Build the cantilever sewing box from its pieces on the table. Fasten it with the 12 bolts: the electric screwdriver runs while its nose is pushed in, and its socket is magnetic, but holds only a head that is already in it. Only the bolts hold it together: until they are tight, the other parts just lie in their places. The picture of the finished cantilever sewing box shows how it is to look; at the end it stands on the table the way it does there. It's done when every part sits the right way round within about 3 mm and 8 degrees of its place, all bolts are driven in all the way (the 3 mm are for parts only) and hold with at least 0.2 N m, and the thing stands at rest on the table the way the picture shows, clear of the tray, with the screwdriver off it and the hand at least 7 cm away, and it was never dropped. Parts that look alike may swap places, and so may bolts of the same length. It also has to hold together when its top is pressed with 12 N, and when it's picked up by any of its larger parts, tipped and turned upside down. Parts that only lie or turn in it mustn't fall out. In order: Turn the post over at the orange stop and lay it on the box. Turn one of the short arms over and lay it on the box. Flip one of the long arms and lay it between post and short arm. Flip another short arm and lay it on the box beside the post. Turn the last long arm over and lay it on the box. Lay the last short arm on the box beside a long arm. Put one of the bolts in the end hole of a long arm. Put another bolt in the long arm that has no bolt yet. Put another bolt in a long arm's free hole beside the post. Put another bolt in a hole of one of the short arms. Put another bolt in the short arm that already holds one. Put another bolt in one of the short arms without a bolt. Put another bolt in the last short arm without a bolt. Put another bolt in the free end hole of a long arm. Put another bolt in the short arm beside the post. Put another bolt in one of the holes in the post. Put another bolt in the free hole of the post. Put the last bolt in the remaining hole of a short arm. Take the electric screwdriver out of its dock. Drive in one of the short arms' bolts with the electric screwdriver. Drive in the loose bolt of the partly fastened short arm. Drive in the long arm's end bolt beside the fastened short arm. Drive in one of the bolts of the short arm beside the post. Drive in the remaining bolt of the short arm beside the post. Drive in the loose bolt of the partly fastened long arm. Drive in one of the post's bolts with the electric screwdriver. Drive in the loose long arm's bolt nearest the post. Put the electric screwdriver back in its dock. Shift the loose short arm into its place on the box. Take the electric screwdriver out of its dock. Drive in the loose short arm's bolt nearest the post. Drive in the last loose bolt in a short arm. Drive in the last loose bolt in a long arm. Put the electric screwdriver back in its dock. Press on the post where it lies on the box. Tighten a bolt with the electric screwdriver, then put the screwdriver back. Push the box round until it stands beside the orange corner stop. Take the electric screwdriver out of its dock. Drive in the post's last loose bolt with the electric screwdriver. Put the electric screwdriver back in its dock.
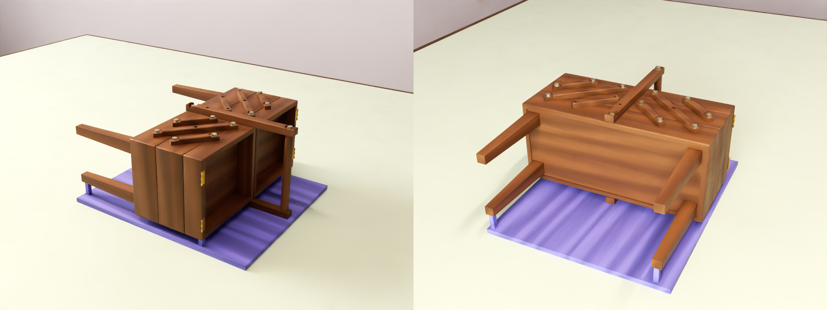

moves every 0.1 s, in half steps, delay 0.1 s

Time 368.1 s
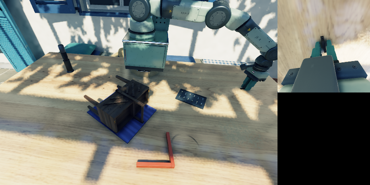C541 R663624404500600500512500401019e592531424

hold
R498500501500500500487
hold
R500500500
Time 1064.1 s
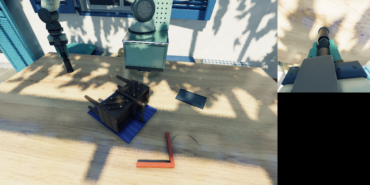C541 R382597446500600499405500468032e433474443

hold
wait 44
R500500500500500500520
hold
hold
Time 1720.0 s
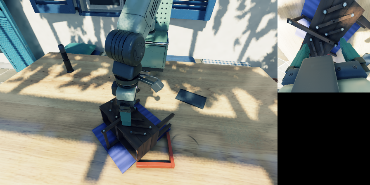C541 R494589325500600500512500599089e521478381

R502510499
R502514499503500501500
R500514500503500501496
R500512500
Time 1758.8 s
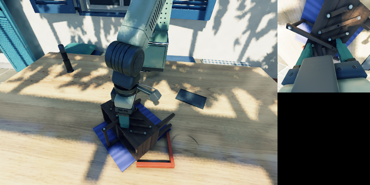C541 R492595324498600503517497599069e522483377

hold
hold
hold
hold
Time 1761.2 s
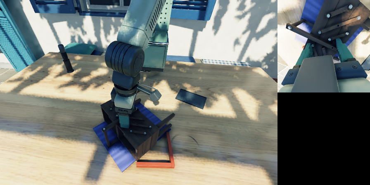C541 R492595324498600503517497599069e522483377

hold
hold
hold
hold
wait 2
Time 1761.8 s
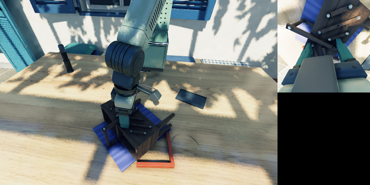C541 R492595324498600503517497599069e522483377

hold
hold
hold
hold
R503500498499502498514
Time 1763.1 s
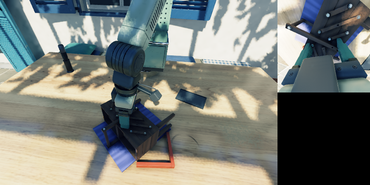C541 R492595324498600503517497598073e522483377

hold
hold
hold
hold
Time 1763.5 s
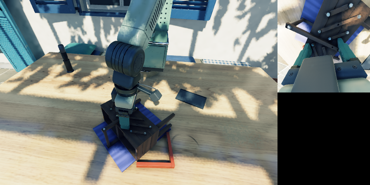C541 R493595324498600503517497598077e522483377

R499498498
R499496498
R500492500
R500490500
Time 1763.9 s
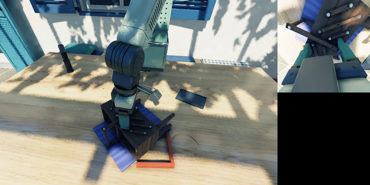C541 R492595324498600503517497598077e522483377

R500486500
R500484500
R502482499
R502482499
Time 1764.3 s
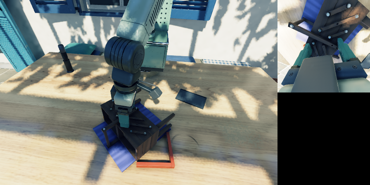C541 R492592324498600503517498598077e522481378

R500486500
R500490500
hold
hold
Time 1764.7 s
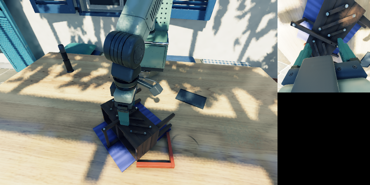C541 R493589324498600503517497598077e522480380

hold
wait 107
R496496505
R489488512500496500500
R475478527500490500503
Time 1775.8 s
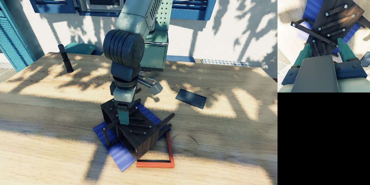C541 R492588325498600503517497598077e522479380

R459468547500482500500
R444466564500476500500
R436470573500472500500
R430474579500472500497
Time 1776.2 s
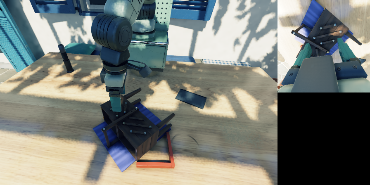C541 R483582335498600502503498600077e517471385

R430478579500470500500
R427480581500470500493
R428484580500470500500
R427484581500470500500
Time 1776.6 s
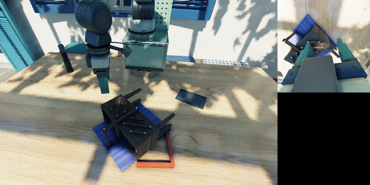C541 R468578351498600501482499598073e506461393

R427484581502470499500
R428484580502470499500
R430486579500470500500
R427488581500470500497
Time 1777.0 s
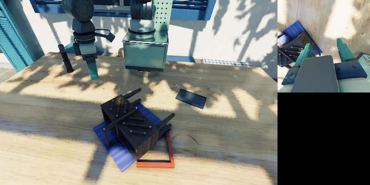C541 R453575368498600501461499592073e495455402

R425490582500470500500
R427492581500470500500
R430492581500470500500
R429490584502468499500
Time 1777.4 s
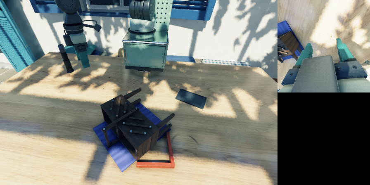C541 R438573384498600500442499581070e484451411

R429492584502470499500
R426492584500468500497
R428494580500470500500
R430496579500470500506
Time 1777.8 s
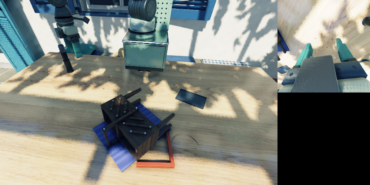C541 R422571402499600499425500566068e474450420

R430498581502470499500
R427498585500468500500
R430500581500468500500
R428500583501470502500
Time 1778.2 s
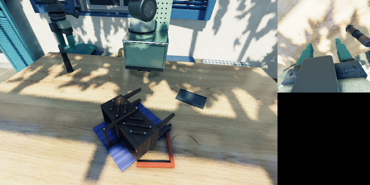C541 R408570419500600499412500548066e464452428

R427502581503470501503
R430508579502470499497
R430512579500470500500
R439516570500474500497
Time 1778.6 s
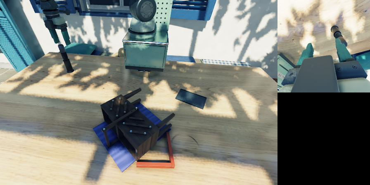C541 R393571435500600500404500528063e454456436

R450520558500478500500
R462522540500484500500e466526514
R477520523
R490512509501496502500
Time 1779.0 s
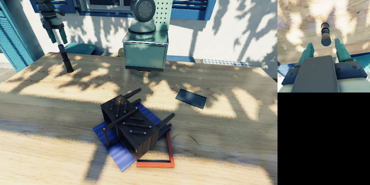C541 R383575446500600500401500514062e445462442

R496506505
hold
hold
hold
hold
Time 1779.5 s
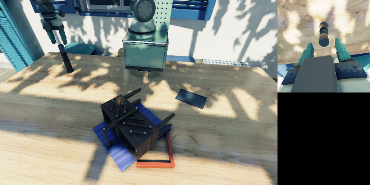C541 R382576447500600500401500513062e443463442

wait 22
R500500500500500500503
R500506500
R500514500500500500492
R500532500
R500550500500500500486
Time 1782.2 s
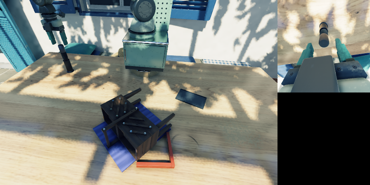C541 R382578447500600500401500513061e443464442

R500562500
R500564500500500500497
R500558500
R500544500
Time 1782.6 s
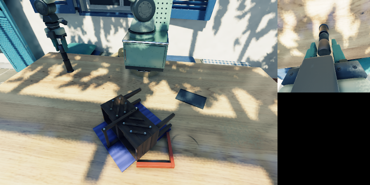C541 R382589447500600500401500513044e437470442

R500530500
R500516500
hold
hold
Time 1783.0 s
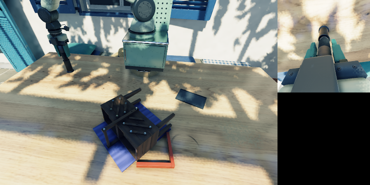C541 R382596447500600500401500513044e433474442

R500500500500500500460
R500500500500500500460
R500500500500500500460
R500500500500500500490
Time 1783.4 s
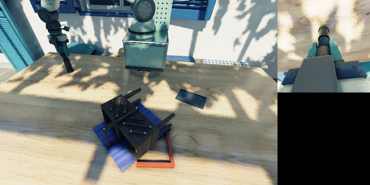C541 R382596447500600500401499513032e433474442

R502500499500500500490
R500500500499500498490
hold
hold
hold
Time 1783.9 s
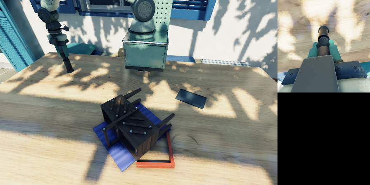C541 R382596447500600500401500513032e433474442

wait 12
R502496499
R503488501
R502470499500500500500
R500452500
R497430499
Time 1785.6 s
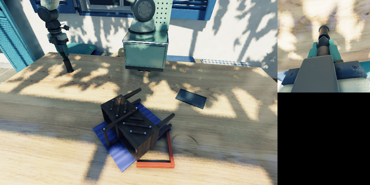C541 R382594447500600500401500513032e434473442

R500418500
R502410496
R510414491500502500500
R525424473500504500500
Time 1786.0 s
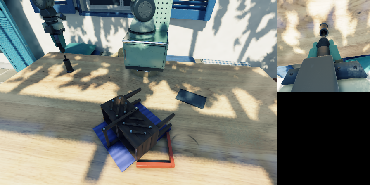C541 R383579447500600500401500513032e442464443

R543440456500508500500
R561454440500512500500
R569464431500512500500
R573472426500512500500
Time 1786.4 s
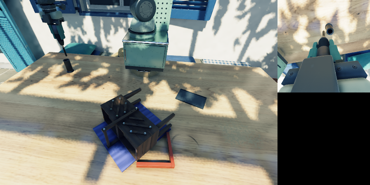C541 R391565438499600500402499519032e454455440

R575476425499514498500
R578478426499514498500
R580480422499514498500
R580482422500514500500
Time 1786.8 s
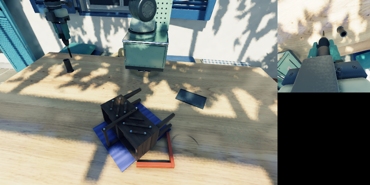C541 R406560423500600500404500528032e467448435

R578484423500514500500
R576484422500514500500
R576484422499514498500
R574486424499514498500
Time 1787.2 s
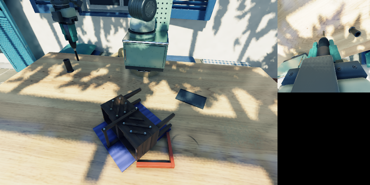C541 R423557407499600500407499538032e479444433

R578488423500514500500
R577488424500514500500
R580488422500514500500
R580490422499514498500
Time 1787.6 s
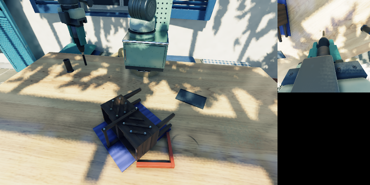C541 R439555392499600500412499547032e487443431

R582490421499514498500
R577492421500514500500
R577494421500514500500
R577496421499516498500
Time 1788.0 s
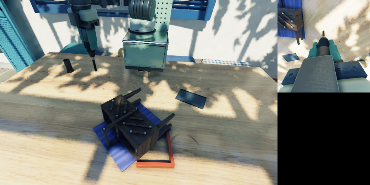C541 R455553375499600500417500555032e492443427

R578496423499516498500
R580498422500514500500
R577500424500514500500
R577500424499514498500
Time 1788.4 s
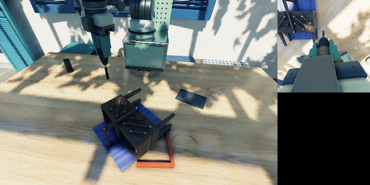C541 R472552359500600500423500564032e497445420

R578502423499514498500
R577506424500514500500
R573512429500512500500
R562516441498510501500
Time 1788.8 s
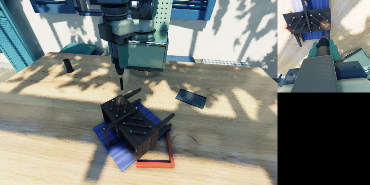C541 R488553344500600500430500572032e502450410

R550520452497508499500
R532520469499506498500
R515514483
R506506494
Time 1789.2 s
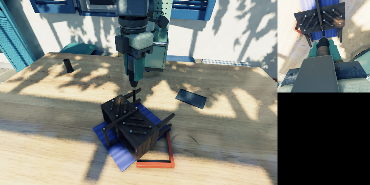C541 R499557334500600500435500576032e506455402

hold
R500498500
hold
hold
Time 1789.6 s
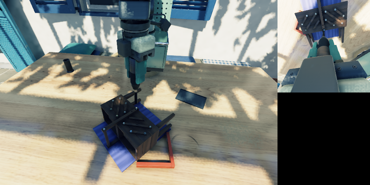C541 R499558333501600500435501576032e506455401

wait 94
R501504502
R502512503499500503500
R503522505
R503528505
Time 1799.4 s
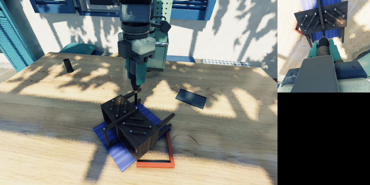C541 R500560333500600500435500576032e507456401

R502526503498500501500
R502520503
R501510502
R500504500
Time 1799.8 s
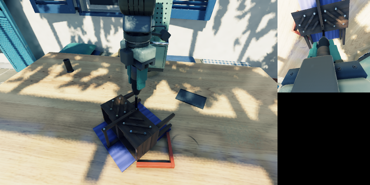C541 R500565334499600499435500576032e507457399

R500502500
R500502500
hold
R500500500
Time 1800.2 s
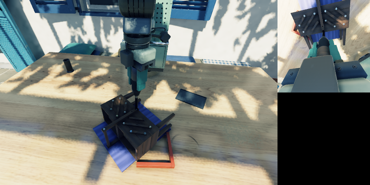C541 R500566334499600499435501576032e507457398

hold
hold
hold
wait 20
R500502500
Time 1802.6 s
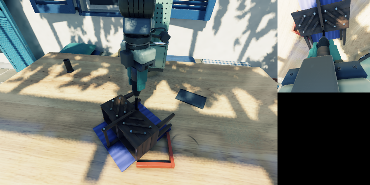C541 R500566334499600499435501576032e507457398

R500504500
R500506500
R498508501
hold
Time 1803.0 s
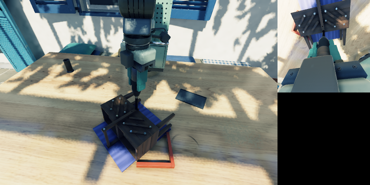C541 R500566334499600499435500576032e507457398

hold
R500506500
R501508502
hold
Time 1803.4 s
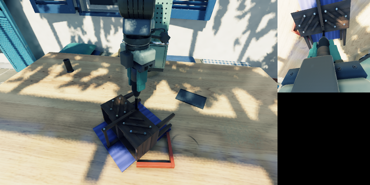C541 R500567334499600499435500576032e507457398

hold
hold
R500508500
hold
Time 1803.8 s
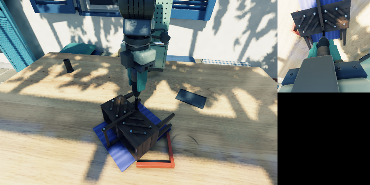C541 R500567334499600499435500576032e507457398

hold
hold
hold
Re508502497
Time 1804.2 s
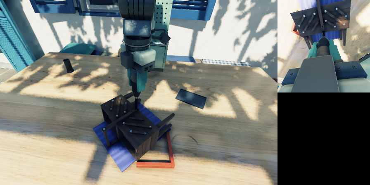C541 R500567334499600499435500576032e507458398

hold
hold
hold
hold
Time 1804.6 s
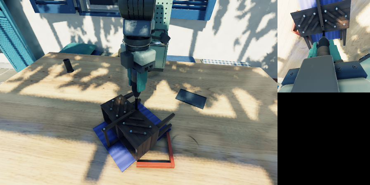C541 R500567334499600499435500576032e508458398

hold
R498508501
hold
hold
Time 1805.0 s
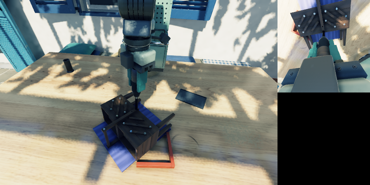C541 R500567334499600499435500576032e508458398

R500508500
hold
hold
hold
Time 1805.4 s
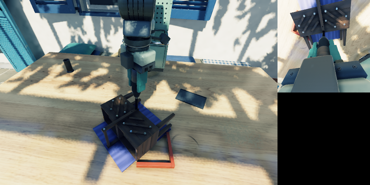C541 R500567334499600499435500576032e508458397

hold
hold
hold
hold
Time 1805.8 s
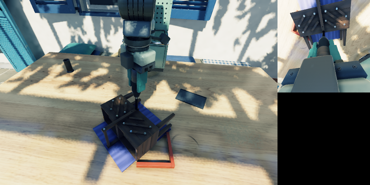C541 R500567334499600499435500576032e508458397

hold
hold
hold
hold
